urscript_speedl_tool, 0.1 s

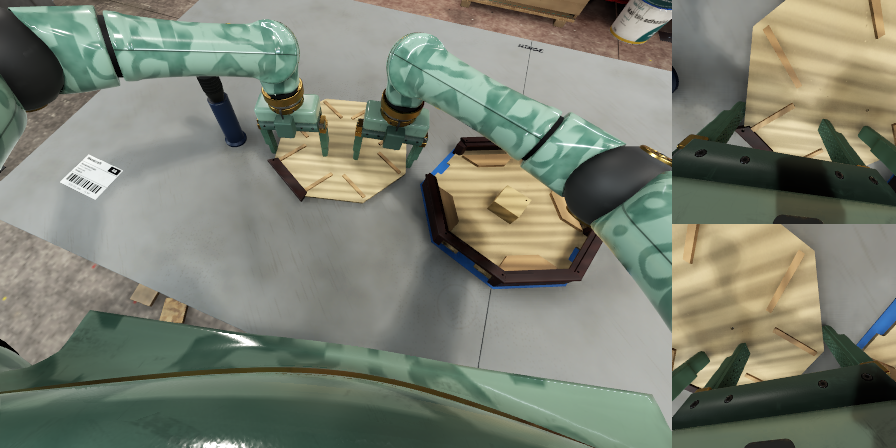R 99 473 381, -7 100 2, 99 7 -14, 102. L -79 472 405, 7 100 -1, 99 -7 -13, 102. Base. Camera 491, 0 90 43, 100 0 0

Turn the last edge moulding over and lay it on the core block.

speedl(in_tool([0.000, 0.000, 0.000, 0.00, 0.00, 0.00]), a=5) # right
rq_move(22) # right
speedl(in_tool([0.000, 0.000, 0.000, 0.00, 0.00, 0.00]), a=5) # left
rq_move(22) # left
set_base([0.000, 0.000, 0.00])
